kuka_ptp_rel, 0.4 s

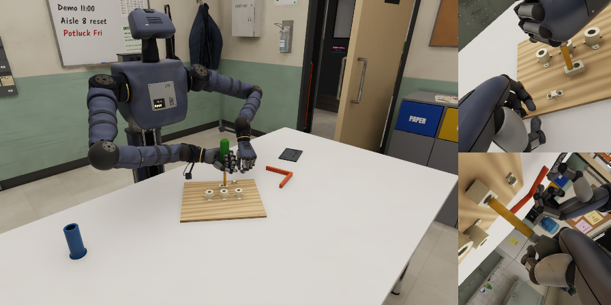R joints 62 26 -105 114 -34 -50 6, 506 66 128, 99 11 -9, -13 98 -15, 0, tips 37 65 102, 20 34 73, 5 33 73, -9 29 69, -21 28 68. L joints 46 65 -77 125 38 -44 51, 422 174 41, -7 -16 -99, -91 41 -1, 4, tips 18 -33 106, 18 -61 108, 6 -44 74, -10 -40 66, -21 -39 59. Torso joints 666. Camera 1186 -616 624, -66 63 -41, 69 73 0

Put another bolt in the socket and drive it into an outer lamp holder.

L: PTP_REL {A1 0.00, A2 0.03, A3 -0.01, A4 -0.03, A5 0.04, A6 0.07, A7 -0.04}
L: GRIP(3.4)
